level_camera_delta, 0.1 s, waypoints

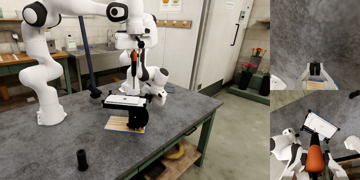R -1 180 872, 1 100 -2, -93 0 -36, 34. L 128 581 1096, -26 94 24, 74 35 -58, 2. Camera 649, 1 41 91, 100 -2 0

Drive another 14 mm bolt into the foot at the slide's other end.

R501499500499501500466 L512491505515453507498
